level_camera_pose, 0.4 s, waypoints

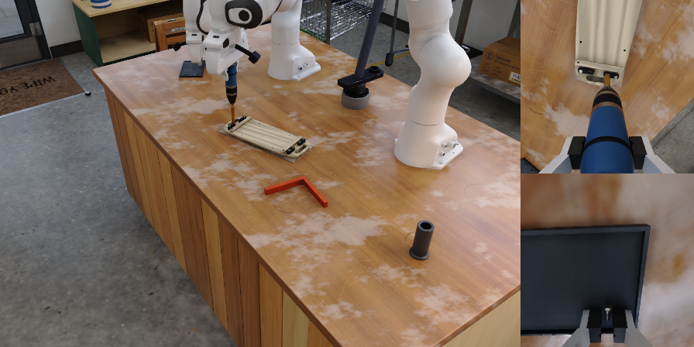R -273 902 1986, 2 100 0, 5 0 100, 9. L -108 703 1456, 4 100 -2, -46 0 -89, 36. Camera 917, -1 60 80, 100 2 0
R432726747502600500505500600009 L473676614504600498454500411036

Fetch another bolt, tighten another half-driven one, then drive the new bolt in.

R432726747502600500504500600010 L473676614504600498455500411000
